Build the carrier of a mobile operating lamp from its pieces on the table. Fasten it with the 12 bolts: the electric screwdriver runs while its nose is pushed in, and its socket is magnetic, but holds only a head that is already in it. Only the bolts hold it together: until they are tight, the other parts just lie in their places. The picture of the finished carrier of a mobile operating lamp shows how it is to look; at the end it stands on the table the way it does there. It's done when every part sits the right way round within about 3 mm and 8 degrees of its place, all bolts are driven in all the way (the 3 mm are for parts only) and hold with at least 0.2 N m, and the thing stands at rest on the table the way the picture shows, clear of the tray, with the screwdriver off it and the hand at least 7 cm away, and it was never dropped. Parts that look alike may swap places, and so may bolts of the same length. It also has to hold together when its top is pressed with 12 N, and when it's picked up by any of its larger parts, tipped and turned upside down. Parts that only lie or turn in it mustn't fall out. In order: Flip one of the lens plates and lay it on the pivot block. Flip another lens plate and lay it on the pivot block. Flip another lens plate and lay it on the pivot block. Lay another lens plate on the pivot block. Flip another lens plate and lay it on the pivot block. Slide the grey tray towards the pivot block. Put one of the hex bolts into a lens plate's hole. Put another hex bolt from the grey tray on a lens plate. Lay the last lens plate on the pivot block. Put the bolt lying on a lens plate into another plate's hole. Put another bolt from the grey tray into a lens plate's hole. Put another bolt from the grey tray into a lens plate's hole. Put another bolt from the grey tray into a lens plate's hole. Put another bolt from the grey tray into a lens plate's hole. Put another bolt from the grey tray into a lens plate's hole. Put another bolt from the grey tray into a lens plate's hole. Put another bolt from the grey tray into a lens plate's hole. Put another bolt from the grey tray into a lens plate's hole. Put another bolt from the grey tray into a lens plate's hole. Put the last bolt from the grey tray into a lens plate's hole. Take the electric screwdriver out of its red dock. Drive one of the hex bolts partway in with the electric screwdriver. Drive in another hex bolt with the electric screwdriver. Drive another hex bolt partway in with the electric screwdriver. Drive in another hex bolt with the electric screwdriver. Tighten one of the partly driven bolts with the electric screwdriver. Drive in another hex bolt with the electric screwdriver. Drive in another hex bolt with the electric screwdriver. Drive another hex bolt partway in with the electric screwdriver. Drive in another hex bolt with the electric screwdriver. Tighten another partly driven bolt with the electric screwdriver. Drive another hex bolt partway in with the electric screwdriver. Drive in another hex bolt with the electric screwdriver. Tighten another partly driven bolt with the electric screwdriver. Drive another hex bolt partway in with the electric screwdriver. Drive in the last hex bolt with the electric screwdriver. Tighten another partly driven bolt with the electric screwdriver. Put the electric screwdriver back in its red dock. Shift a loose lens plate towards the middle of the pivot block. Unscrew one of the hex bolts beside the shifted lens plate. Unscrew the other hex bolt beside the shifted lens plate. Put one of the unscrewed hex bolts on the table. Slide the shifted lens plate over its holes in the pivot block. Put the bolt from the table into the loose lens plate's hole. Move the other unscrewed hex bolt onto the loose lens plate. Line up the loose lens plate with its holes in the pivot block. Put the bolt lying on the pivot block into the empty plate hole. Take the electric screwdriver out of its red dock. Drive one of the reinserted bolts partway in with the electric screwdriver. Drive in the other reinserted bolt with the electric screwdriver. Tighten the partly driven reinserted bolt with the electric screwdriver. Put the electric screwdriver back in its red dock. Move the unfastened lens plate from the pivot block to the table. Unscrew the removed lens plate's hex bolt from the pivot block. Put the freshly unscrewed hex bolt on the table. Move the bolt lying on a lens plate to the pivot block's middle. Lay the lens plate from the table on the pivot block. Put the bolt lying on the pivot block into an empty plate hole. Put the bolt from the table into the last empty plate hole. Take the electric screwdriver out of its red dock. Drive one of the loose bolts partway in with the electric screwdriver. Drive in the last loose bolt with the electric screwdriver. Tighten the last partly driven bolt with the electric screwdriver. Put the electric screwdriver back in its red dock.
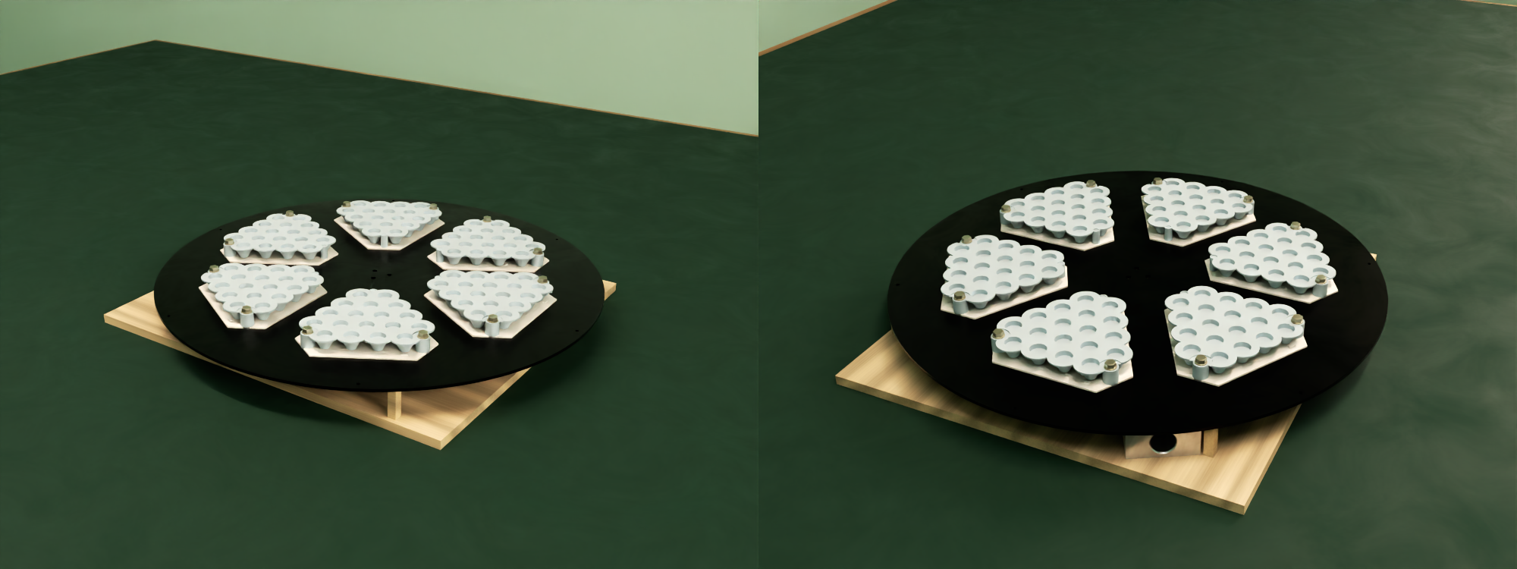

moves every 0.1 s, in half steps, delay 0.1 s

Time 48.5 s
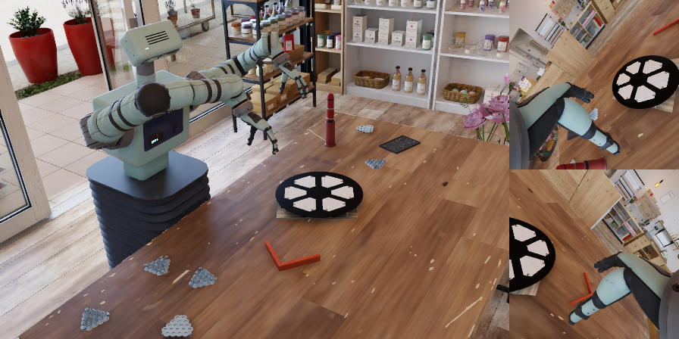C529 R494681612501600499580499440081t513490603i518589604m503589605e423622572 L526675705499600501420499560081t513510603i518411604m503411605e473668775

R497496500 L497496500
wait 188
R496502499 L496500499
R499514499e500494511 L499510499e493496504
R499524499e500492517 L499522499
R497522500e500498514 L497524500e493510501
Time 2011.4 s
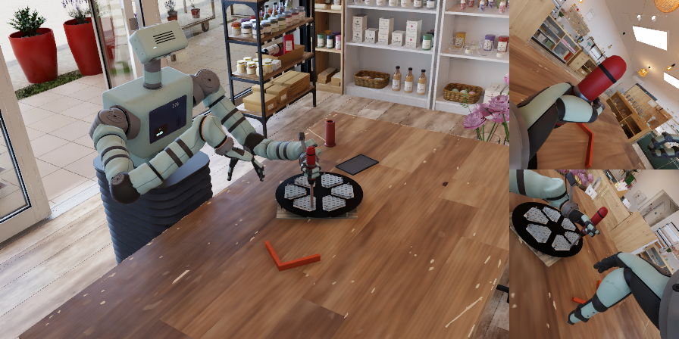C529 R478700599502600500600498495081t513489603i518587605m503589605e394686569 L524710609432494427427492568000t529447587i517470559m505470557e485726709

hold
hold
hold
hold
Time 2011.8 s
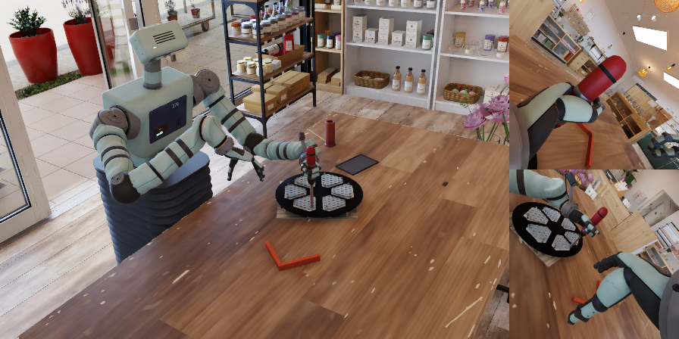C529 R478700599502600500600498495081t513489603i518587605m503589605e394686569 L524710609432494427427492568000t529447587i517470559m505470557e485726709

hold
hold
hold
hold
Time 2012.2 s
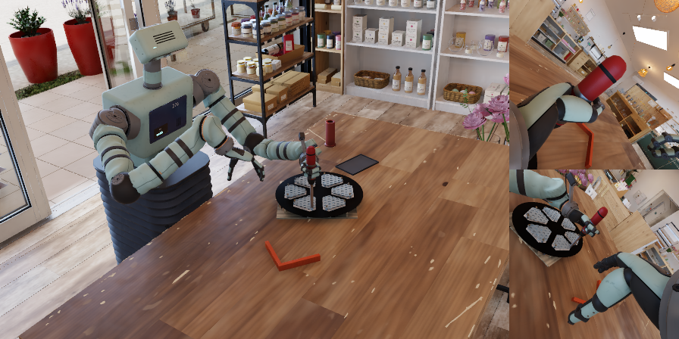C529 R478700599502600500600498496081t513489603i518587605m503589605e394686569 L524710609432494427427492568000t529447587i517470559m505470557e485726709

hold
hold
hold
hold
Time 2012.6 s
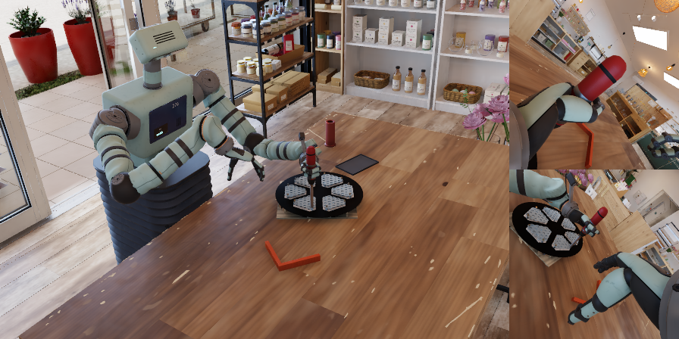C529 R478700599502600500600498495081t513489603i518587605m503589605e394686569 L524710609432494427427492568000t529447587i517470559m505470557e485726709

Lm500491492
hold
hold
hold
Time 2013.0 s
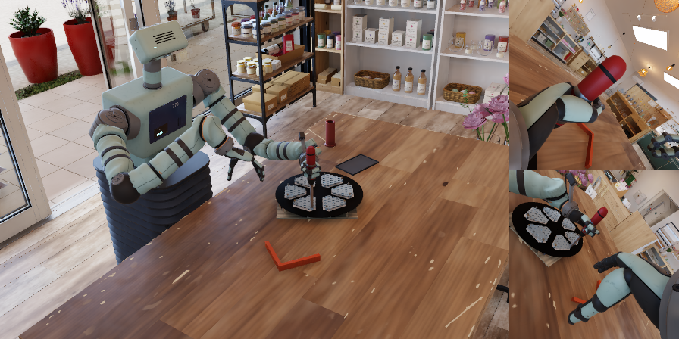C529 R478700599502600500600498495081t513489603i518587605m503589605e394686569 L524710609432494427427492568000t529447587i517470559m504470558e485726709

hold
hold
Lm500492491
hold
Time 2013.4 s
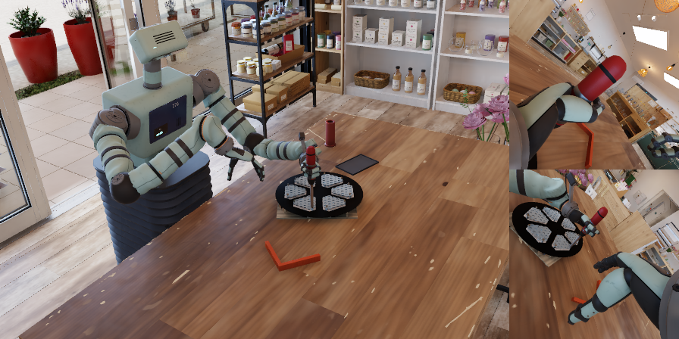C529 R478700599502600500600498495081t513489603i518587605m503589605e394686569 L524710609432494427427491568000t529447587i517470559m504470558e485726709

hold
hold
hold
hold
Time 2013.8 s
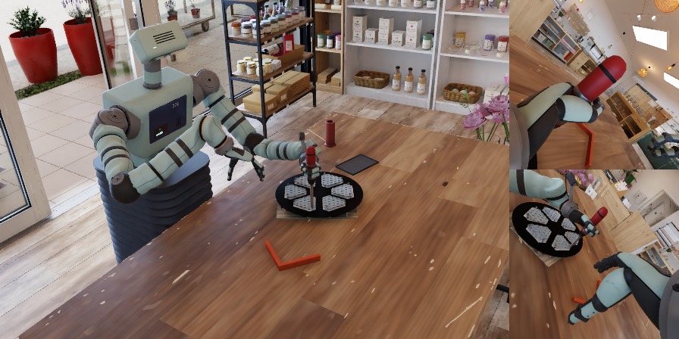C529 R478700599502600500600498496081t513489603i518587605m503589605e394686569 L524710609432494427427491568000t529447587i517470559m504470557e485726709

Lm501492491
hold
hold
L497498503
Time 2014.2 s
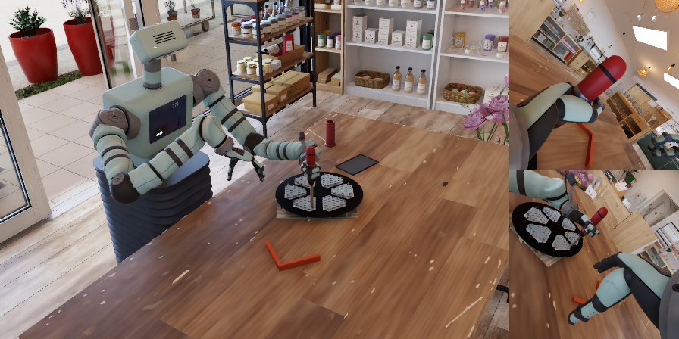C529 R478700599502600500600498495081t513489603i518587605m503589605e394686569 L524710609432494427427492568000t529447587i517470559m505470557e485726709

L499494501499500501500
L497488500
L496482501500500500500
L491472506500502500500
